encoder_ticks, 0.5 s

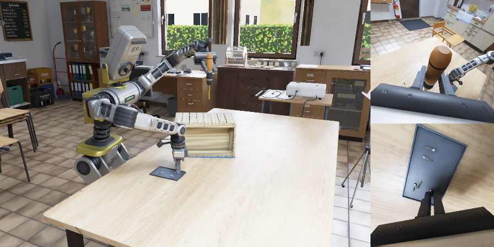R joints 96 40 -116 104 -91 68 -140, 427 -171 15, 0 0 -100, -39 92 0, 8. L joints 136 41 -107 85 -39 50 -20, 519 74 463, 43 -74 -51, -86 -51 0, 30. Torso joints 321. Base. Camera 846 -1460 662, -27 92 -29, 96 28 0
3144,2503,730,3234,1018,2819,459,8,3590,2518,826,3020,1599,2614,1819,30,321,0,0,2048

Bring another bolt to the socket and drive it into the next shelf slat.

3147,2504,732,3236,1020,2822,459,0,3591,2518,826,3021,1599,2614,1819,0,321,0,0,2048
